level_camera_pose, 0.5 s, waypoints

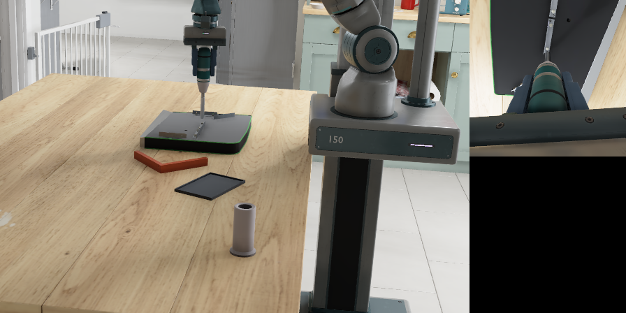R -66 403 2091, 0 100 -1, -99 0 -13, 36. Base. Camera 581, 1 29 96, 100 -4 0
R483601773500600499401500487036 B500500500

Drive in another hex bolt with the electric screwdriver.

R484602771501600499401500487026
